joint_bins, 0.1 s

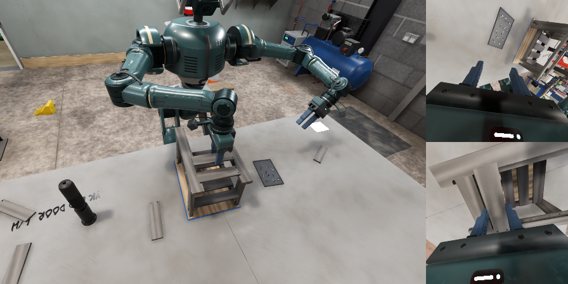R joints 91 26 -84 81 -91 96 -28, 525 -112 235, 1 0 -100, -99 12 -1, 37. L joints 79 72 -81 85 -57 81 9, 456 351 210, 0 -60 -80, 1 -80 60, 58. Torso joints 393. Base. Camera 918 -358 735, -63 36 -69, 41 91 10

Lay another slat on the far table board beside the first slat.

128 128 128 128 128 128 128 72 128 125 128 118 114 133 98 135 128 128 128 128
